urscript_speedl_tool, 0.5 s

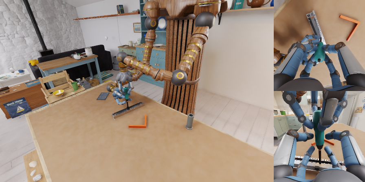R -130 602 958, 64 -1 -77, -54 71 -45, 57, tips 0 -40 177, 39 1 176, 3 37 175, -36 -2 176. L -126 529 956, -1 100 5, 83 3 -56, 28, tips 0 25 178, 23 0 178, -1 -23 178, -26 1 177. Base. Camera 737, -4 49 87, 100 7 0

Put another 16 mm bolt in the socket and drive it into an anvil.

speedl(in_tool([0.000, 0.001, -0.062, 0.00, 0.00, 0.00]), a=5) # right
rq_move(156) # right
set_thumb([0.000, -0.010, 0.003]) # right
set_index([0.010, -0.001, 0.002]) # right
set_middle([-0.002, 0.013, 0.003]) # right
set_ring([-0.012, 0.001, 0.003]) # right
speedl(in_tool([0.000, 0.000, 0.000, 0.00, 0.00, 0.00]), a=5) # left
rq_move(237) # left
set_thumb([0.000, 0.000, 0.000]) # left
set_index([0.000, 0.001, 0.002]) # left
set_middle([-0.001, 0.000, 0.002]) # left
set_ring([0.000, 0.000, 0.000]) # left
set_base([0.000, 0.000, 0.000])
